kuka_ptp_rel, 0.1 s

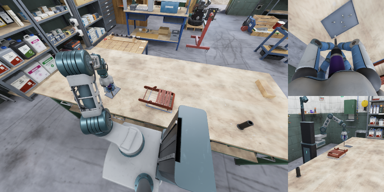R joints 7 57 23 110 0 47 113, 387 -359 129, 1 -1 -100, -100 -5 -1, 20, tips 0 -20 156, 20 0 156, 0 19 156, -20 0 154. Torso joints 575. Base. Head -75 54. Camera -41 92 778, 15 -57 -81, -97 -26 0

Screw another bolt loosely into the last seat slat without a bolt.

GRIP(4.7)
SET_thumb({thumb_x 0.0, thumb_y 1.0, thumb_z -1.0})
SET_ring({ring_x 0.0, ring_y 0.0, ring_z -1.0})
